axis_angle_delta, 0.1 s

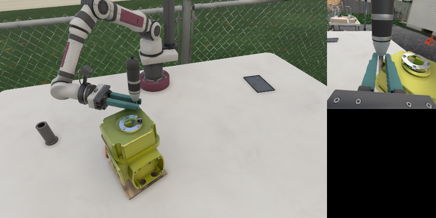R 417 -122 206, 39 91 -15, 92 -39 0, 17. Camera 866 -125 561, -74 15 -65, 22 97 -4

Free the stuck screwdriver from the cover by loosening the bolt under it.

position: 0.1 0.0 0.0; rotation: 0.07 0.07 -1.00 1.3; gripper: 2.5
